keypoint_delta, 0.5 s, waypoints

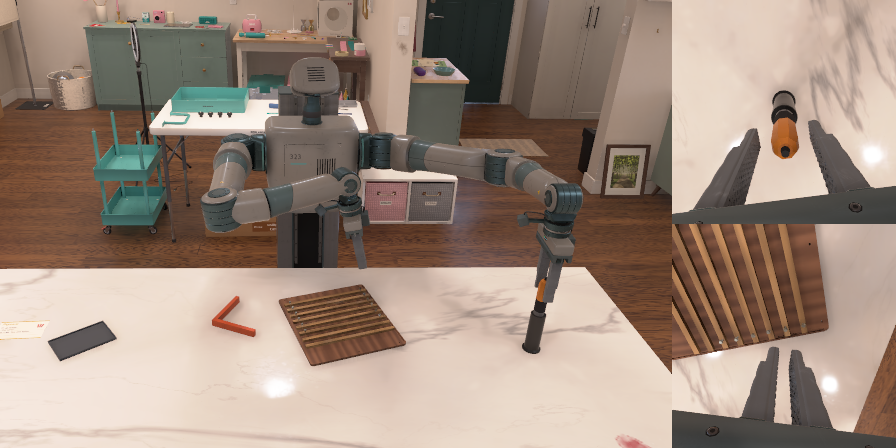R 99 887 1505, 22 97 -1, 2 1 100, 13. L 554 828 1287, 1 100 1, 0 -1 100, 56. Base. Camera 1775, 1 45 89, 100 -3 0

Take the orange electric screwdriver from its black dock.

R500500500500500500500500500 L499548502501500498499499498 B500500500
